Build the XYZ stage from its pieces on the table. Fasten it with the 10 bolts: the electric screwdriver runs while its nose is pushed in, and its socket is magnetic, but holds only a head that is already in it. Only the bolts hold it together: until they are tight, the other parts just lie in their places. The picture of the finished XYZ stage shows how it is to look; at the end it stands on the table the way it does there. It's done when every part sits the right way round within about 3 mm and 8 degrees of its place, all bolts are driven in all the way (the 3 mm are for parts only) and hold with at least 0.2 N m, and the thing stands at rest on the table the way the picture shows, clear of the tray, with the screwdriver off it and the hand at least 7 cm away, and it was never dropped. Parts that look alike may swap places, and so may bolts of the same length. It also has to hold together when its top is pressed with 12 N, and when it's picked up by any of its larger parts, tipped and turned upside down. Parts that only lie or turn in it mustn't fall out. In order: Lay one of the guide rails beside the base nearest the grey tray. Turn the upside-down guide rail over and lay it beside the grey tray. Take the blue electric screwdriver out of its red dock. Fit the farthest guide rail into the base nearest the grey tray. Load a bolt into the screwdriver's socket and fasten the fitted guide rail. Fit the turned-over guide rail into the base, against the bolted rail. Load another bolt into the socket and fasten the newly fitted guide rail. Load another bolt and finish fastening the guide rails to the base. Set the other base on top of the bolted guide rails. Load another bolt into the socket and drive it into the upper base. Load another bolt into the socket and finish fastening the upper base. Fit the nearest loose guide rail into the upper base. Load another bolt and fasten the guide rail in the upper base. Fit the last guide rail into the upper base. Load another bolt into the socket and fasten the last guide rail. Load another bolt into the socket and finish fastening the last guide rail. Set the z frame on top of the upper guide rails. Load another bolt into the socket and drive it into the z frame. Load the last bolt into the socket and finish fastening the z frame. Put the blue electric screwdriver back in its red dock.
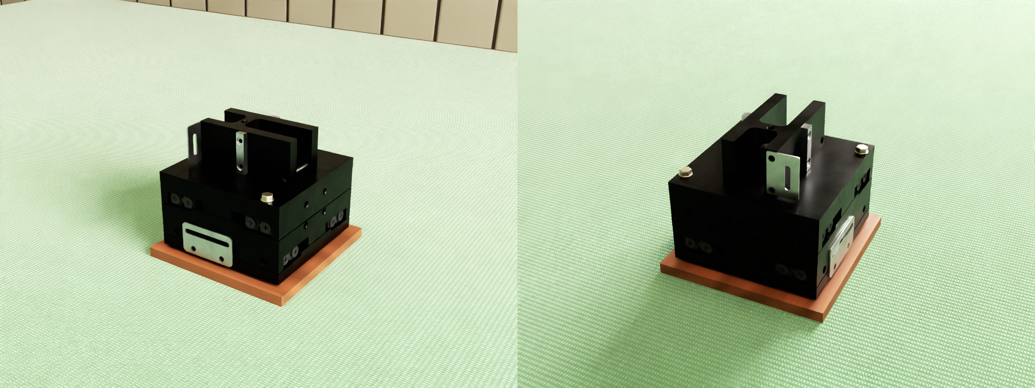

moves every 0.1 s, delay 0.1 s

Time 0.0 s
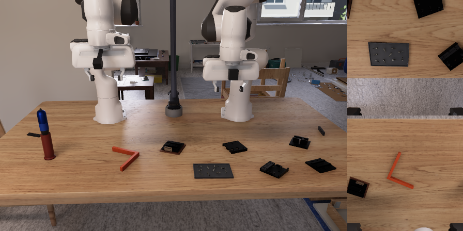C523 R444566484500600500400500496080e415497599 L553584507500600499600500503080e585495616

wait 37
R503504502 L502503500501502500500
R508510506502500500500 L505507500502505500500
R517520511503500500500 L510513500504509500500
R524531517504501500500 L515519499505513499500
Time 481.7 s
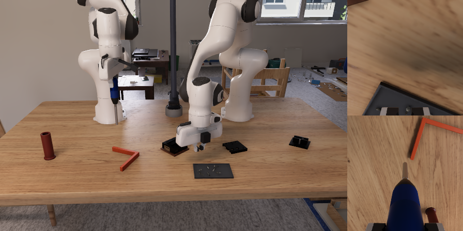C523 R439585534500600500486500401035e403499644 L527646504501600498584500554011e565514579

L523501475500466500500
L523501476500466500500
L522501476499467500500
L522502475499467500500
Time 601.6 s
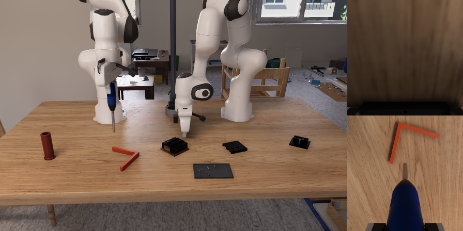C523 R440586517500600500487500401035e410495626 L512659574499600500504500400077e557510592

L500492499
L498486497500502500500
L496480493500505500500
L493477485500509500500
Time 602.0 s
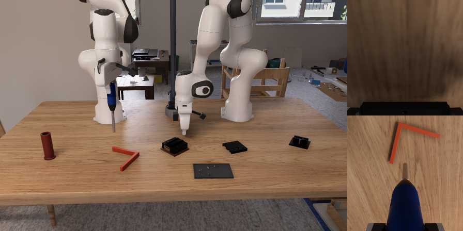C523 R440586517500600500487500401035e410495626 L512655573499600499501500400077e560507593

L491477478500514500500
L488478474500517500500
L487480473500518500500
L486484473500518500500
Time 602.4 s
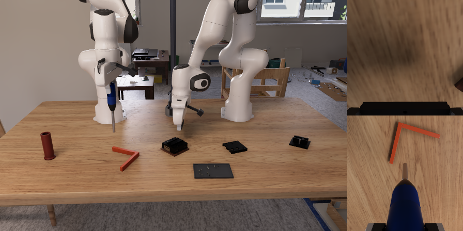C523 R440586517500600500487500401035e410495626 L508645564499600500479499402077e568504595

L486487472500518500500
L486490471500518500500
L487493470499518501500
L487497470499519501500
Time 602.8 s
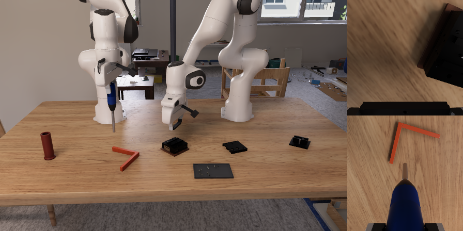C523 R440586517500600500487500401035e410495626 L502640551499600500453500412077e569504592

L488501470500518501500
L489505474500516500500
L490508480499513500500
L493511488499508501500
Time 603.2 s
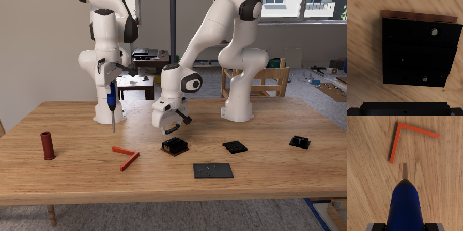C523 R440586517500600500487500401035e410495627 L497641540499600500431500427077e569509584

L497511495499503501500
L499508499
L500504500
L500501500500501500500
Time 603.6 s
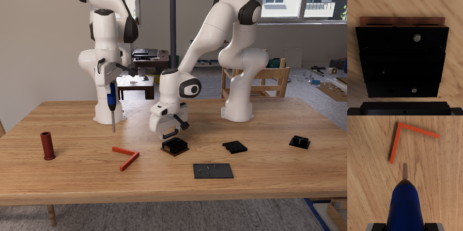C523 R440586517500600500487500401035e410495626 L496645537498600499428498431077e567513579

hold
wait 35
L501501500
L502503500
L502505500
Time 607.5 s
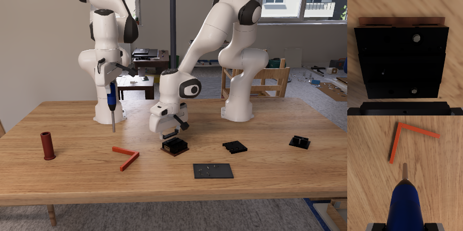C523 R440586517500600500487500401035e410495626 L496645537498600500427499432077e567513579

L501506500501499500500
L501505500
L501503499500500499500
hold
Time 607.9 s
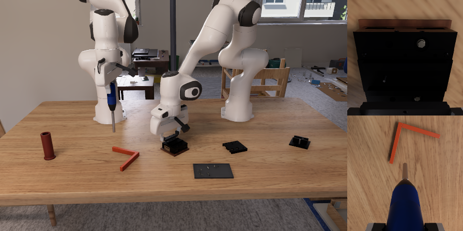C523 R440586517500600500487500401035e410495626 L496648537498600501428499431077e567514577

hold
hold
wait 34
L500501500
L500503500
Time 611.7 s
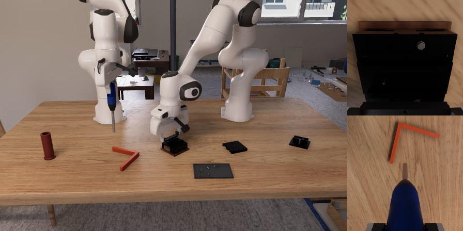C523 R440586517500600500487500401035e410495626 L496648537499600500428500431077e567515577

L501504500
L501503500
L501503500
hold
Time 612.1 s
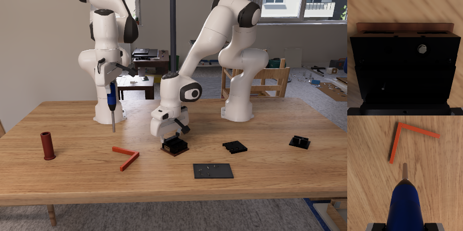C523 R440586517500600500487500401035e410495626 L497649537499600500428500431077e566515576

L501501499
L501501499
hold
L500501500
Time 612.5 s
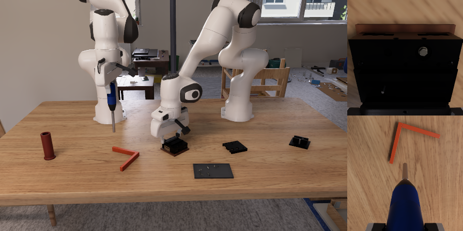C523 R440586517500600500487500401035e410495626 L497650537499600500427500431077e566516576

L500501500
hold
L500501501
L499501501
L499501500
hold
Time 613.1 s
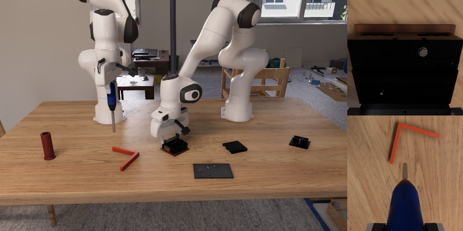C523 R440586517500600500487500401035e410495626 L497650537499600500428500431077e566516576

L501501500
hold
L501502500
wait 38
L500501500
L500500500500500500514
hold
hold
L500500500
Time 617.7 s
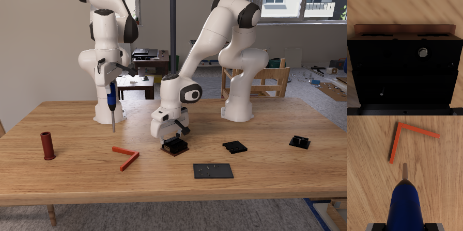C523 R440586517500600500487500401035e410495626 L497650537499600500428500431080e566516576

hold
L500499500501500499500
L500498500503500497500
L500498500504500496500
L500498499504499496500
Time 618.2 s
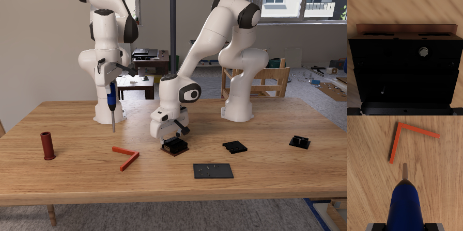C523 R440586517500600500487500401035e410495626 L497650537502600503427504431080e566516575

L500499500504499496500
L500499501503500497500
L500499501
hold
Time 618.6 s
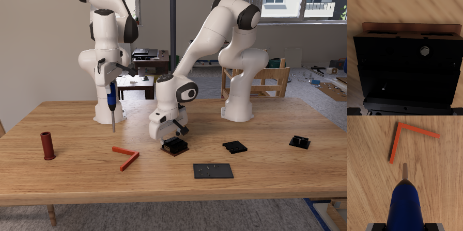C523 R440586517500600500487500401035e410495626 L497650537507599508428510431080e566517575

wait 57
L499499499
L498496498
L497493497
L495489495
